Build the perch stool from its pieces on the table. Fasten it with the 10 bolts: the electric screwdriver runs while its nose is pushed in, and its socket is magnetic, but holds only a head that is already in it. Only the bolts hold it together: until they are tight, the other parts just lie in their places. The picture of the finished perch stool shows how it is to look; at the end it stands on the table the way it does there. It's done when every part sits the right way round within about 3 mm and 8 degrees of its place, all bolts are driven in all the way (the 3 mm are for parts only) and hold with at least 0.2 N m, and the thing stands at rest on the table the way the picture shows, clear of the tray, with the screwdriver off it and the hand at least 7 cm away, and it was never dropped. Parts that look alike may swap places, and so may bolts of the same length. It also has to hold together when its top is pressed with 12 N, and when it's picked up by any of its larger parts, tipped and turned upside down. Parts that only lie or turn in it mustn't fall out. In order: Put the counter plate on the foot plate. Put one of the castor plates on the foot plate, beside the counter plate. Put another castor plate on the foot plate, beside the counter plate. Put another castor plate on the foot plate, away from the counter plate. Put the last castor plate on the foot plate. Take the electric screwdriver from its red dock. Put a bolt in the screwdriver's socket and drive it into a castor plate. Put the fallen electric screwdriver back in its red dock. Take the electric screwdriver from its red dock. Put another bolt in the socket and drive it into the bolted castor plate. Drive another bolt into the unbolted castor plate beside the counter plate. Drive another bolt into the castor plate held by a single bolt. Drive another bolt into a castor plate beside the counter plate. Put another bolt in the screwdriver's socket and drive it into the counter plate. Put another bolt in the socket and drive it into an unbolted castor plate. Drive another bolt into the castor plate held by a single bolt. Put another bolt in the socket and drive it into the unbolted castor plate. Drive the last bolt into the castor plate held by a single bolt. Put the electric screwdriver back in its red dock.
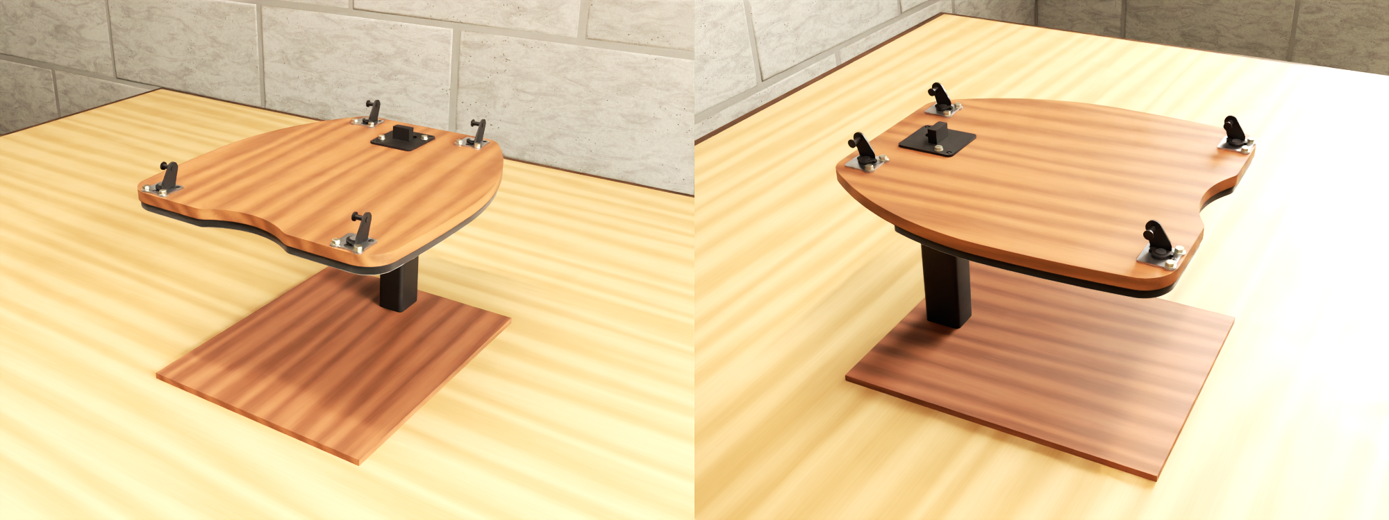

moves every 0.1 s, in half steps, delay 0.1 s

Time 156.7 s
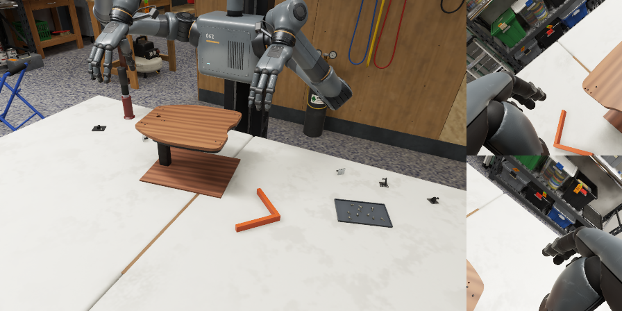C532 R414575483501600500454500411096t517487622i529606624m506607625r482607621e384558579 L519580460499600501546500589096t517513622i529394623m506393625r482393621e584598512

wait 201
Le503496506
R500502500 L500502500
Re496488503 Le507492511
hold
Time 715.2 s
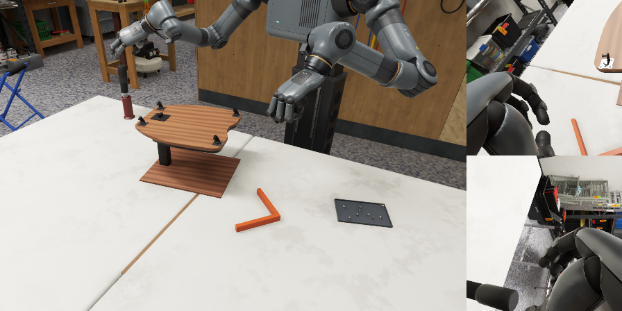C532 R394583569458577549423498437065t517507624i527589624m506589625r487540566e479581628 L530586432499600500584500554000t517465607i525442609m506456575r487460567e628572479

R486490514472508480500i500501500
R483500520472508480500
R477506525470508478500e499502494
R472508527472506478500
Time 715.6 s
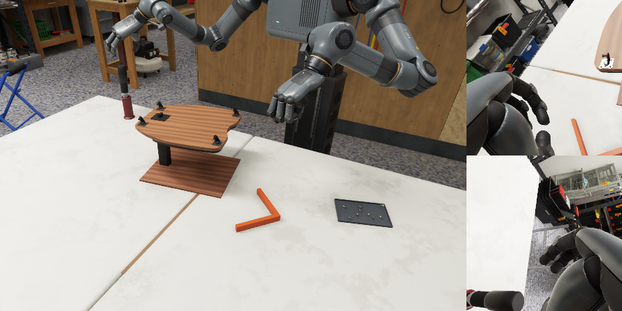C532 R391583572475591532419498442070t517503623i528590624m506590625r487540567e479582626 L530586432499600500584500554000t517465607i525442609m506456575r487460567e628572479

R472510529472508478500
R472510529472508478500
R474508527472508478500
R479506524472508480500
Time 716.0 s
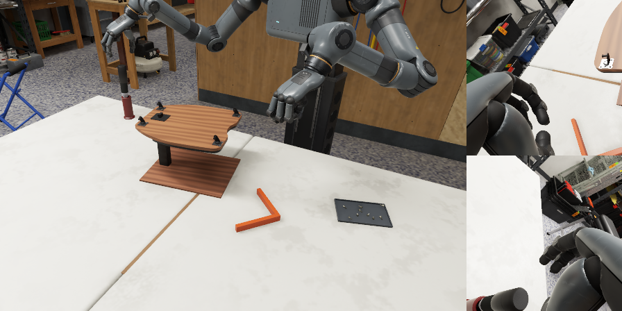C532 R386586577492599513415500447070t517503623i528590624m506590625r487540567e477582623 L530586432499600500584500554000t517465607i525442609m506456575r487460567e628572479

R483504520478506485500
R488504515485504490500
R493502507493502495500
hold
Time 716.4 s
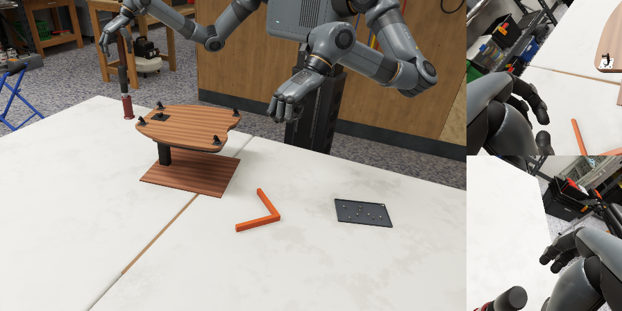C532 R384587580501600500414501449070t517503623i528590624m506590625r487540567e476581622 L530586432499600500584500554000t517465607i525442609m506456575r487460567e628572479

hold
hold
hold
hold
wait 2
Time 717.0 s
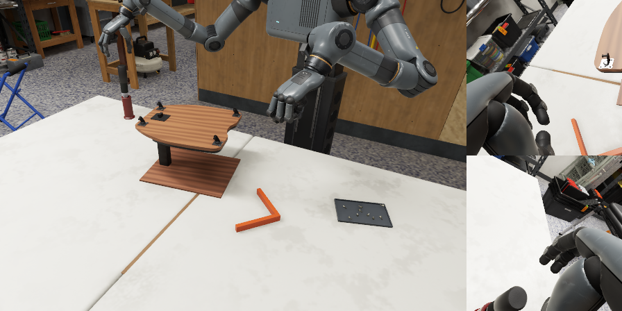C532 R384587580501600500414501449070t517503623i528590624m506590625r487540567e476581622 L530586432499600500584500554000t517465607i525442609m506456575r487460567e628572479

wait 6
R500510500
R500524498
R500538496498500502500
R503550494496500503500
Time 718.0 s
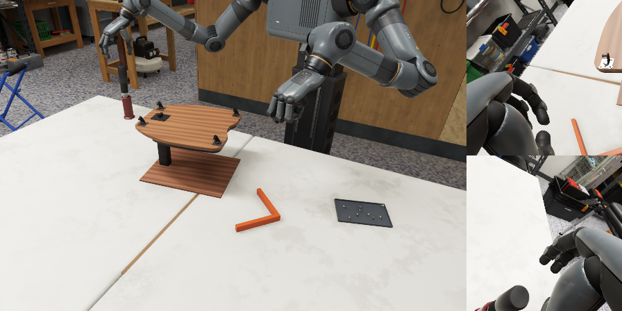C532 R384590579501600500414501449070t517503623i528590624m506590625r487540567e478583622 L530586432499600500584500554000t517465607i525442609m506456575r487460567e628572479

R502556496
R502558496498500502500
R502556498498500504500
R500554500498500504500
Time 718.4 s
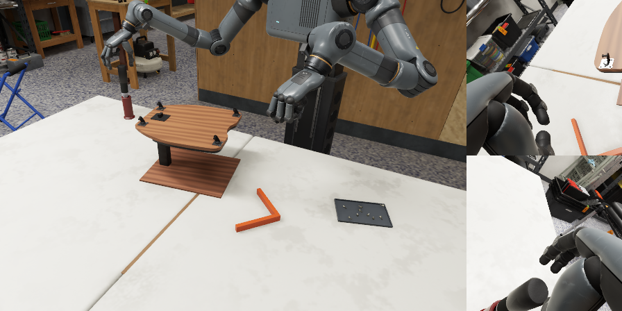C532 R384602578499600498414498449070t517503623i528590624m506590625r487540567e484586622 L530586432499600500584500554000t517465607i525442609m506456575r487460567e628572479

R500550502498500502500
R500544502496500501500
R500536500
R500528500498500504500
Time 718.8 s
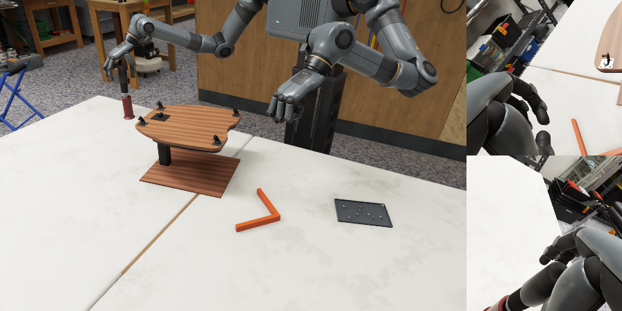C532 R384613578498600495414496449070t517503623i528590624m506590625r487540567e487589622 L530586432499600500584500554000t517465607i525442609m506456575r487460567e628572479

R500516500
R500506500
hold
R500500500
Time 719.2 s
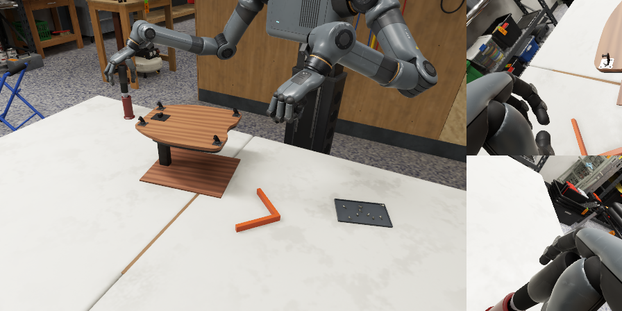C532 R384616578496600495414494449070t517503623i528590624m506590625r487540567e488589622 L530586432499600500584500554000t517465607i525442609m506456575r487460567e628572479

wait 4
R500504500
R500508500
R500510500
R498510500
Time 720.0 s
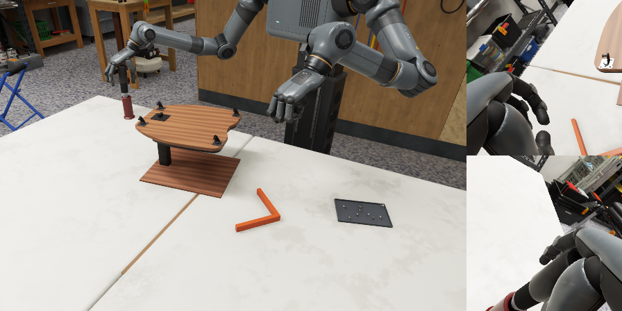C532 R384617578496600495414494449070t517503623i528590624m506590625r487540567e489589621 L530586432499600500584500554000t517465607i525442609m506456575r487460567e628572479

hold
R500504500
Rt500502500i500497500m500498500
Rt500508500i499492500m500493500
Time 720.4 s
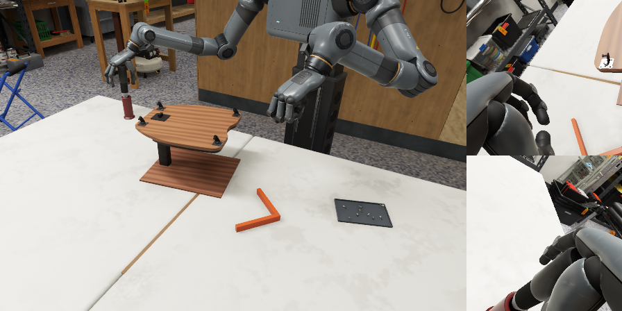C532 R383618578496600494414493449069t517504623i527589624m506590625r487540567e489589621 L530586432499600500584500554000t517465607i525442609m506456575r487460567e628572479

Rt500513500i499487500m500488500
Rt500512500i499487500m500488500
Rt500511500i499488500m500488500
Rt500510500i499490500m500489500
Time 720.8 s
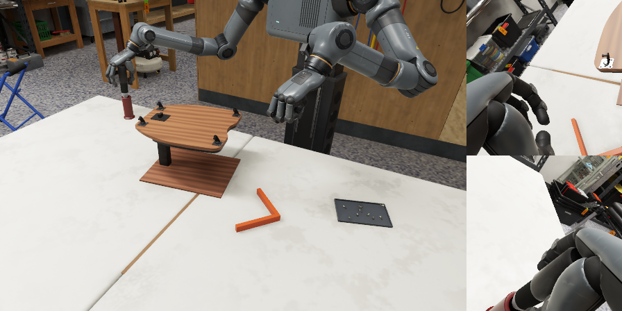C532 R383618578496600494414493449042t517517624i526575625m506576625r487540567e489589621 L530586432499600500584500554000t517465607i525442609m506456575r487460567e628572479

Rt500509500i500495500m500495500
Rt500498500i500499500
Rt501503499i500498500m500498499r500500499
Rt502516496i499492498m500492497r500500497
Rt503530490i499485495m500486494
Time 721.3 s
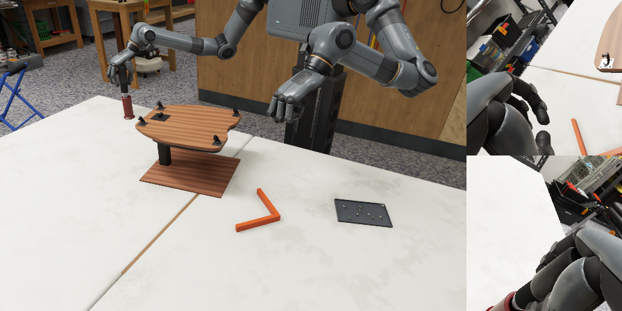C532 R383618578496600494414493449031t517521623i526569625m506570624r487540566e489589621 L530586432499600500584500554000t517465607i525442609m506456575r487460567e628572479

Rt503533488i499485495m500486494r500500497
Rt503529490m500491497r500500497
Rt503523493i499489497m500496500r500500497
Rt503520494i499491498m500497500r500500497
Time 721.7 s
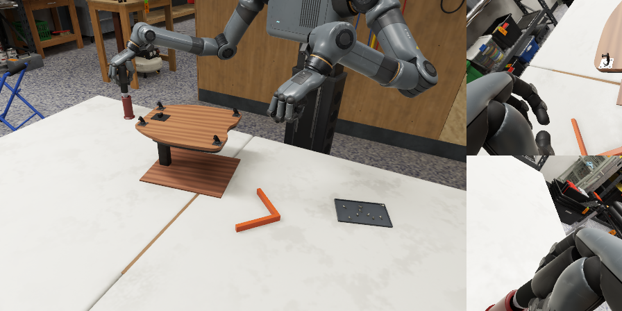C532 R384618579496600495414494449020t516526623i525565623m506560621r487540562e489589621 L530586432499600500584500554000t517465607i525442609m506456575r487460567e628572479

Rt503514497i500494499m500500501r500500497
Rt502509498i500496499m500502501
Rt502505499i500498500m500504502r500501497
Rt501503500i500499500m500504502
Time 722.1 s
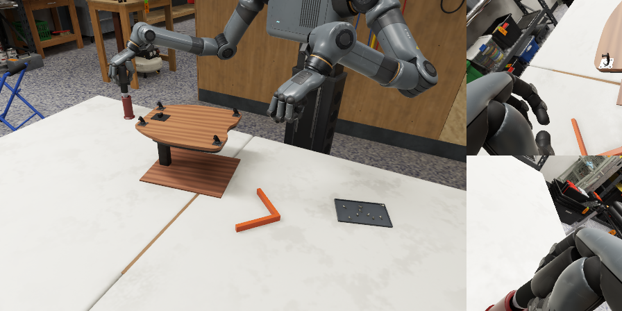C532 R384618578496600495414494449022t517525623i525565624m506561622r487540559e489589621 L530586432499600500584500554000t517465607i525442609m506456575r487460567e628572479

R498506500t501502500i500500501m500504501r500502499
R500510500t501501500r500501502
R500512500t501501500i500501500m500502500r500500503
R498502500m500501501r500499504
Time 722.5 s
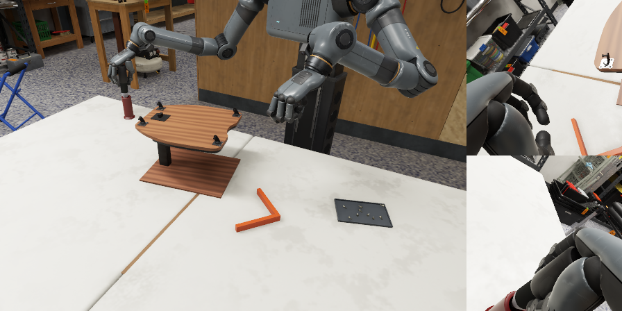C532 R383618578495600494414493449026t517523623i525565625m506565624r487542558e489589621 L531586432499600500584500554000t517465607i525442609m506456575r487460567e628572479

Rt500501500r500499504
Rt500501500
R500502500r500500502
hold
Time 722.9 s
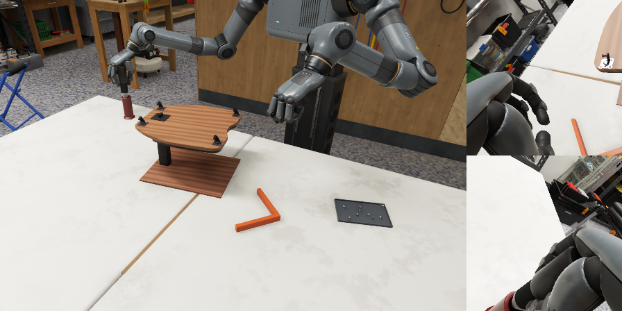C532 R383618578496600495414494449027t517522624i525566624m506566625r487541563e489589621 L530586432499600500584500554000t517465607i525442609m506456575r487460567e628572479

Rr500500501
Rt500503500i500502500m500502500r500499504
Rt500501500i500498500m500497500
Ri500496500m500495500
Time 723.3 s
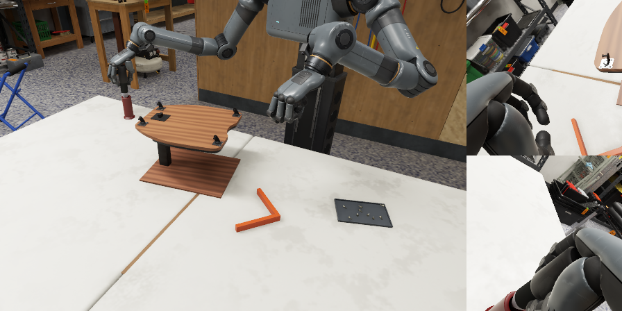C532 R383618578496600495414494449028t517523624i525567624m506567625r487540566e489589621 L530586432499600500584500554000t517465607i525442609m506456575r487460567e628572479

Ri500496500m500495500
R500502500i500501500m500495500
Rt501511498i500497499m500497498r500500499
Rt502525493i499490497m500491496r500500497
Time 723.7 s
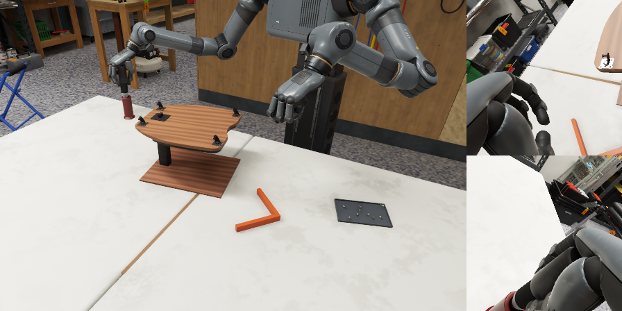C532 R383618578496600494414494449023t517523624i525565624m506560624r487540567e489589621 L530586432499600500584500554000t517465607i525442609m506456575r487460567e628572479

Rt504537486i499482494m500486492
Rt504537485i499482493m500486493r500500497
Rt505538485i498480493m500486493r500500497
Rr500500497
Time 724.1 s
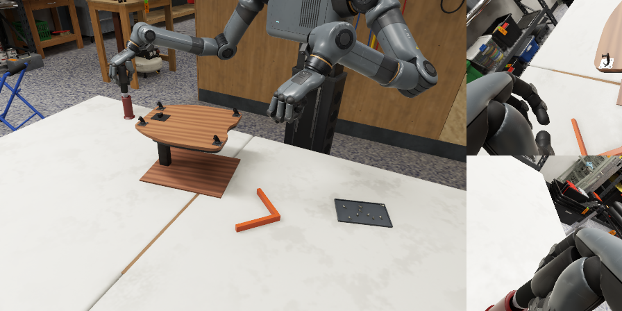C532 R384618579496600495414494449019t516526623i525564624m506559623r487540563e489589622 L530586432499600500584500554000t517465607i525442609m506456575r487460567e628572479

Rr500500497
Rr500500497
hold
Rt506536486r500501498
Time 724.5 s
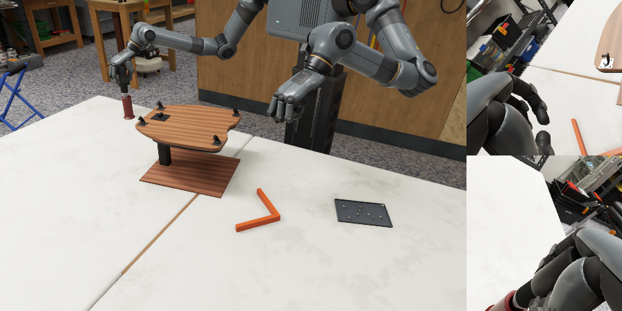C532 R384618579496600495414494449019t515526623i525564624m506559623r487540559e489589621 L530586432499600500584500554000t517465607i525442609m506456575r487460567e628572479

Rt503518495i499491497m500493497r500500499
Rt500499500i500501500m500501500r500500501
hold
Rt500499500i500502500m500502500
Rt500499500i500502500m500502500
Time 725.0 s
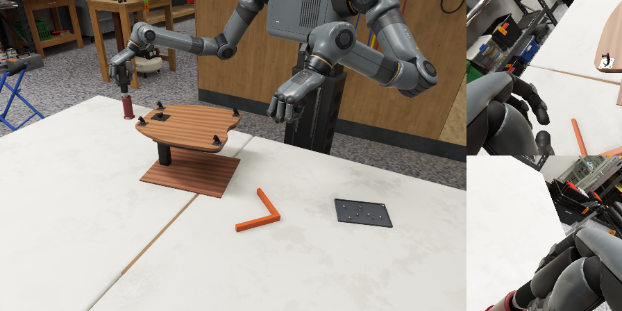C532 R383618578496600495414494449024t515523624i525566625m506561624r487540560e489589621 L530586432499600500584500554000t517465607i525442609m506456575r487460567e628572479

Rt500498500i500503500m500504500
Ri500502500
Rt500499499m500502500
hold
R502504500498500498500i500499500
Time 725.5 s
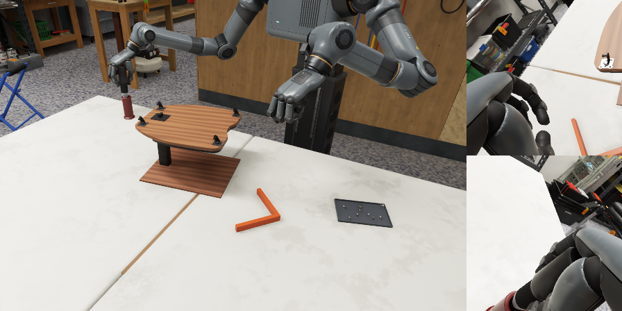C532 R383618578496600494414494449028t515522623i525568625m506564624r487540560e489589621 L530586432499600500584500554000t517465607i525442609m506456575r487460567e628572479

R502504498496500498500t501501500m500503500r500500502
R500502498494500497500t501503501m500503501r500500504
Rm500503501r500500505
Ri500501500
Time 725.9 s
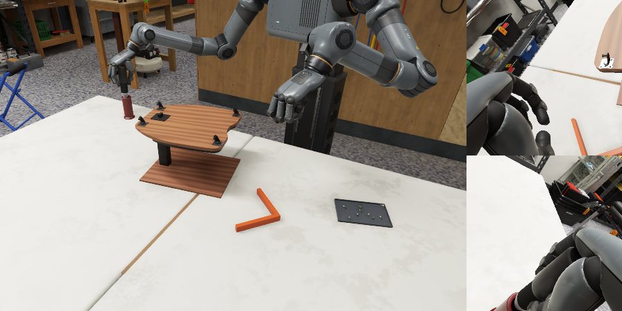C532 R384618578497600491414493449028t516522624i525567625m506567624r487540563e489589621 L530586432499600500584500554000t517465607i525442609m506456575r487460567e628572479

Rt501502500i500499500m500500501r500500503
Rt501501500i500495500m500495500r500500502
hold
Ri500495500m500494500
Rt501510498i500497499m500497499
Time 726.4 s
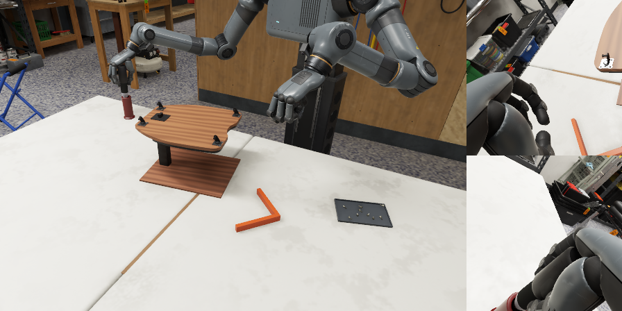C532 R384618578497600491414493449025t516523624i525565625m506563625r487540567e489589621 L530586432499600500584500554000t517465607i525442609m506456575r487460567e628572479

Rt503525493i499490496m500491495r500500498
Rt505537486i499484494m500486492r500500497
Rt505539484i499481493m500485492
Rm500485492r500500497
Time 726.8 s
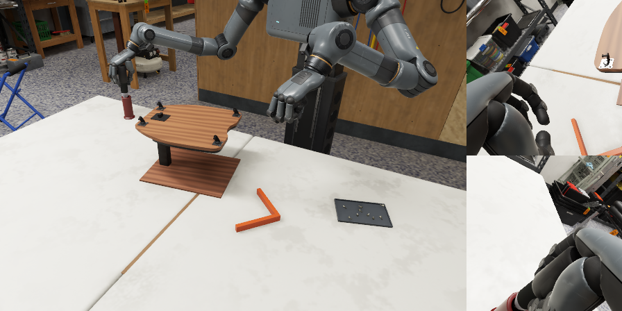C532 R384618578498600492414494449020t516526623i525564624m506561624r487540564e489589621 L530586432499600500584500554000t517465607i525442609m506456575r487460567e628572479

Ri498481493r500500497
hold
Rr500500497
hold
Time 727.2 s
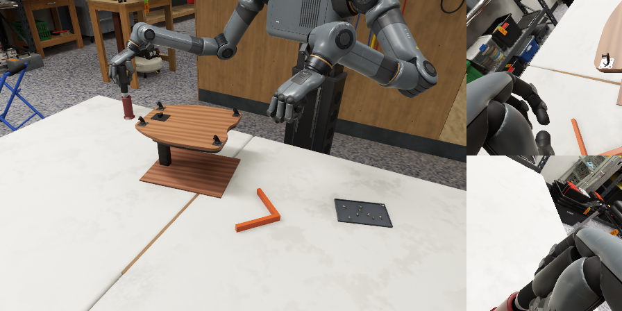C532 R384618578498600492414494449020t515526623i525564624m506561624r487540560e489589621 L530586432499600500584500554000t517465607i525442609m506456575r487460567e628572479

Rt507538484r500500497
Rr500501498
Rr500501498
hold
Rr500501499
hold
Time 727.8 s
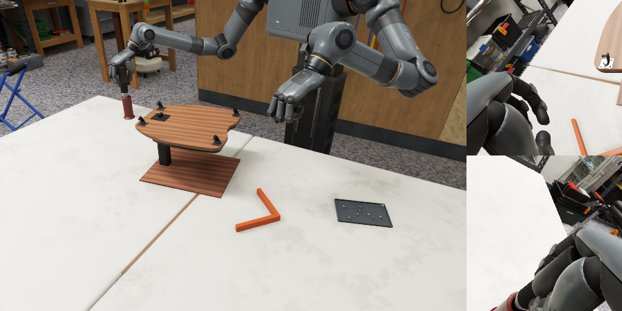C532 R384618578498600492414494449020t515526623i525564624m506561624r486542557e489589621 L530586432499600500584500554000t517465607i525442609m506456575r487460567e628572479

Rr500501499
Ri498480493m500485493r500501499
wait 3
Rt507538484
hold
Ri498480492
hold
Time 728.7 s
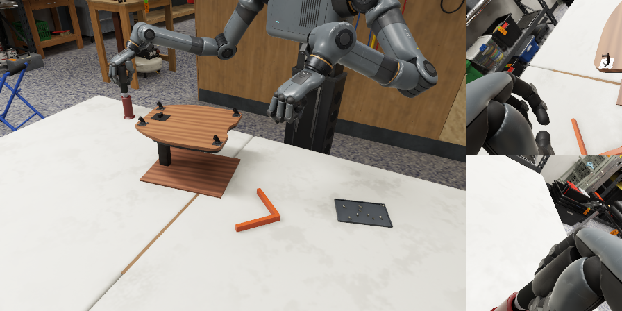C532 R384618578498600492414494449020t515526623i525564625m506560624r486543556e489589621 L530586432499600500584500554000t517465607i525442609m506456575r487460567e628572479

hold
hold
hold
hold
hold
hold
hold
hold
Rt507538484
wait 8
Rm500486493
R500498498 L502500498
R500482498 L513500494500498500500
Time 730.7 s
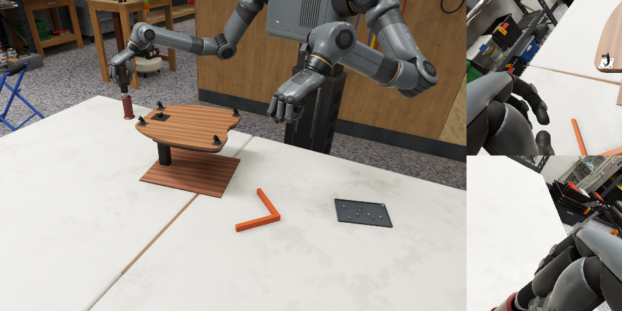C532 R384618578498600492414494449020t516526623i525564625m506560624r486543556e489589621 L530586432499600500584500554000t517465607i525442609m506456575r487460567e628572479

R498460498 L528504489500494500500
R500432500 L546514484500490500500
R504414502 L561524477500488500500
R502404500 L570534474500488500500
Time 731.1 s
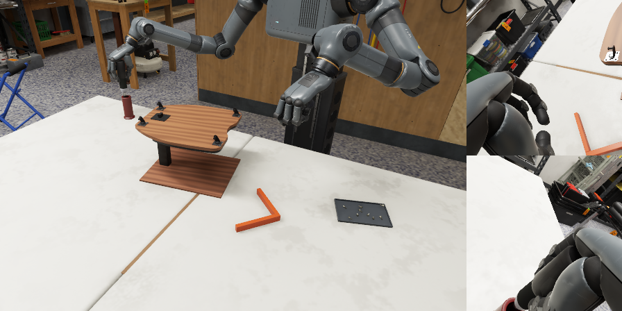C532 R384608578498600492414494449020t516526623i525564625m506560624r486543556e486587622 L538589429499600501581500559000t517465607i525442609m506456575r487460567e635572483

R503400494 L574538473500486500500
R510400483500498500500 L576542473500486500500
R522406470500496498500 L579548478500486500500
R540422457500494500500 L581548484500486500500
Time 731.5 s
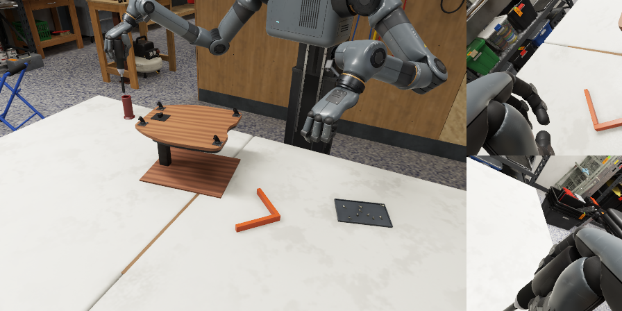C532 R385587575498600492414494449020t516526623i525564625m506561624r486543556e479583622 L554597423499600501574500567000t517465607i525442609m506456575r487460567e645573492

R553438444500490500500 L582546490500486500500
R560456437500490500500 L583542500500486498500
R565466432500490500500 L586542509500486498500
R565472430502490500500 L583540516500486500500
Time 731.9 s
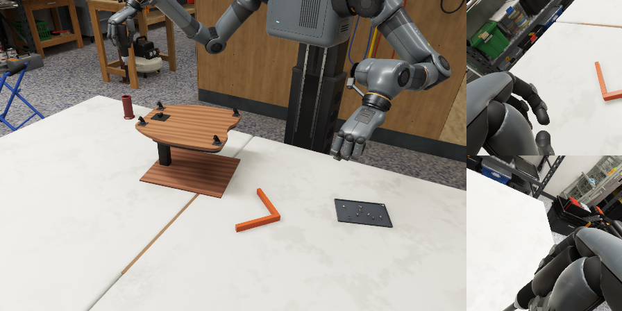C532 R397575563498600492418493443019t516526623i525564625m506560624r486543556e478583618 L572607422499600501566500575000t517465607i525442609m506456575r487460567e653574505

R567472428502488500500i498479491 L582538520500486500500
R567472430500488500500 L582538522500486500500
R567472430500490500500 L582540524500486500500
R567474430500490498500 L576538524500486498500
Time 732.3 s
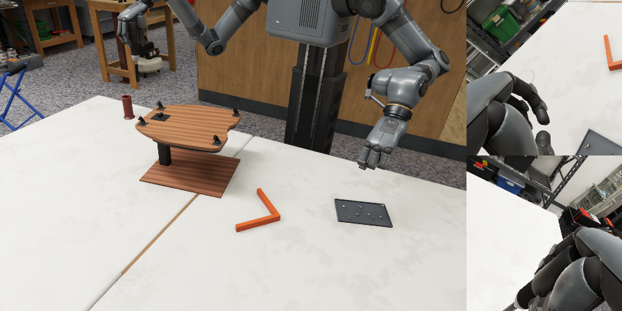C532 R412569547498600493423494436019t516526623i525564625m506560624r486543556e477584613 L591616426498600501558500582000t517465607i525442609m506456575r487460567e660573520

R565474430500490498500 L566532522500486498500
R563474427500488500500 L556528519500486500500
R563474427500488500500 L546522516500486500500
R565474430500490500500 L537518513500488500500
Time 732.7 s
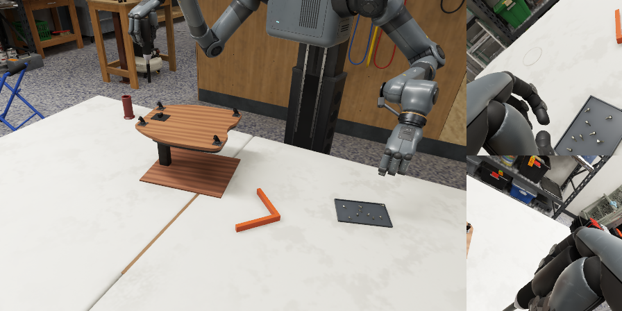C532 R427564531498600493428494430019t516526623i525564625m506560624r486543556e474582604 L605623431499600500549500587000t517465607i525442609m506456575r487460567e662572531

R563476429500490500500m500486494 L527512509500492500500
R565478428500490500500 L516506504
R569480428500490500500 L506502501
R571484430500490500500
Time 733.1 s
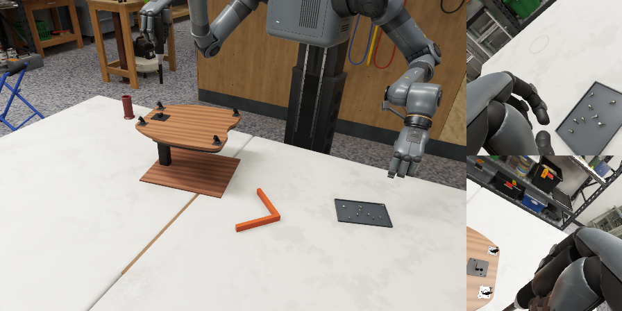C532 R441559515498600493434494425019t516526623i525564625m506560624r486543556e472580593 L609625432499600500544500590000t517465607i525442609m506456575r487460567e662572534

R575488433500488500500
R580492439500488500500
R583494448500490500500
R589496453500490500500
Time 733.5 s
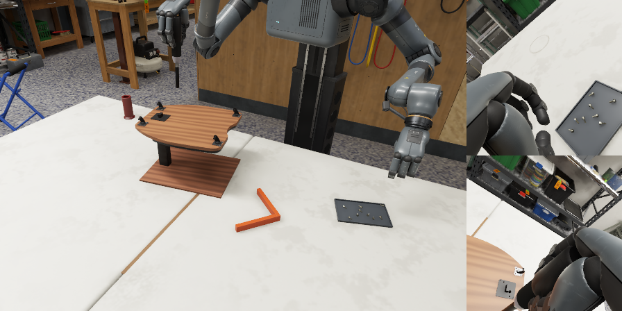C532 R458557501498600494440494420019t516526623i525564625m506560624r486543556e473578582 L610625432499600500544500590000t517465607i525442609m506456575r487460567e662572534

R590498455500490500500
R590500459500490500500
R587500463500490500500
R588498461500488500500
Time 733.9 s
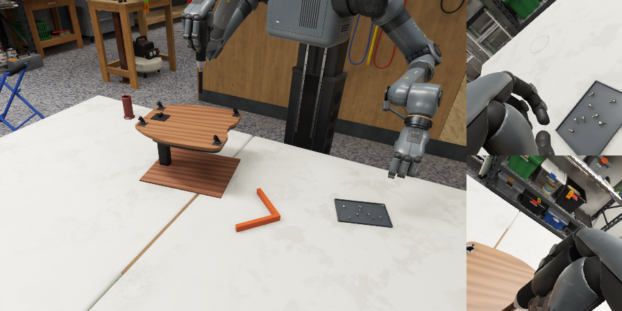C532 R478557491498600494446494416019t516526623i525564625m506560624r486543556e477577572 L610625432499600500544500590000t517465607i525442609m506456575r487460567e662572534

R586496458502488500500
R586496454500490500500e506474454
R587500450500490500500e489460460
R585502450500490500500e489456458
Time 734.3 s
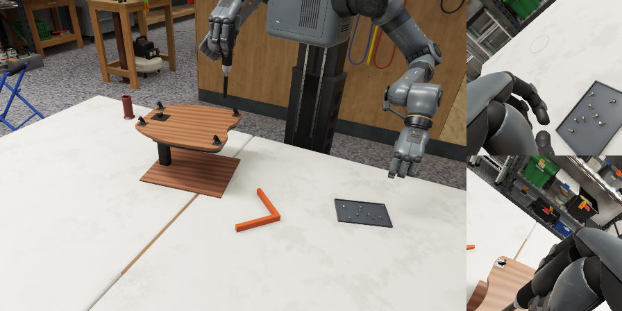C532 R498557481498600495453495412019t516526623i525564625m506560624r486543556e478571562 L610625432499600500544500590000t517465607i525442609m506456575r487460567e662572534

R583502450500490498500e489450456
R577502451500488498500e489444458
R568502456500488500500t506537484e489444462
R557508463500490500500e496456469
